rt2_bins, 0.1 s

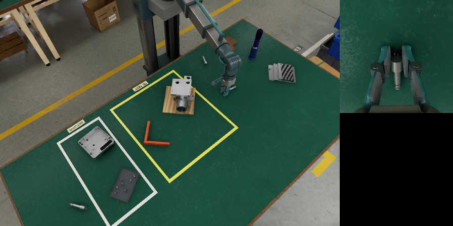R 740 -163 18, -1 -5 -100, -99 15 0, 18. Base. Camera 1279 -927 1185, -45 31 -84, 62 78 -5

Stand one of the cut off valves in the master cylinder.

0 128 128 137 127 127 129 255 128 128 128
